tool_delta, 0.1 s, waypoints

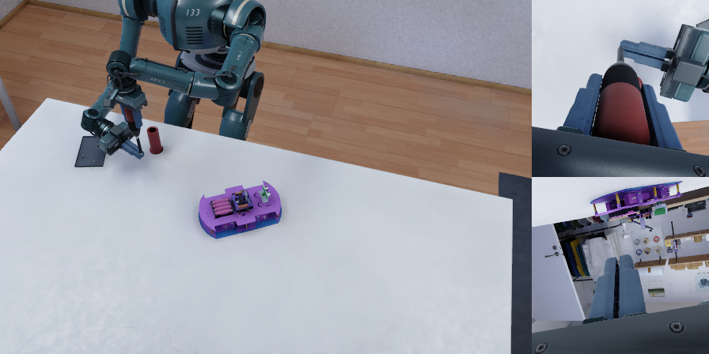R -408 1282 1257, 81 21 -55, 56 0 83, 2. L -400 1133 1252, 1 100 0, -81 1 58, 35. Base. Camera 1378, 0 74 67, 100 0 0

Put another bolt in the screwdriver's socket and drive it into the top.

R498500500500500500498 L499500501500500527465 B500500500
